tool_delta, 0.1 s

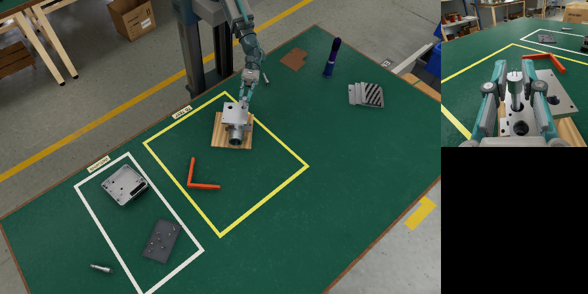R 53 1005 898, -24 1 -97, -97 0 24, 18. Base. Camera 1185, -4 84 55, 100 5 0

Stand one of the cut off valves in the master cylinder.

R497500500500500500482
